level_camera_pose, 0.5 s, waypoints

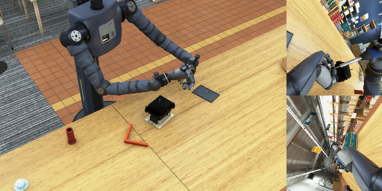R 235 1071 1465, 48 -50 72, 85 7 -52, 0, tips 65 95 79, 22 42 78, 5 39 76, -11 37 74, -29 45 76. L 215 1284 1504, -79 -1 -61, -56 -38 74, 1, tips 17 -35 105, 18 -59 107, 7 -44 64, -10 -42 57, -22 -41 52. Base. Camera 1415, 0 67 74, 100 1 0
R559768616548450572585507448000t500500500i500500500m500500500r500500500l500500500 L554821626421499439444462574001t500500500i500500500m500500500r500500500l500500500 B500500500

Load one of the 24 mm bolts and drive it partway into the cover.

R557764617549453574585506448000t499500500i500500494m500502494r500500495l500500498 L559823630421501439443463574003t500501501i500498501m499501509r500502507l501503507
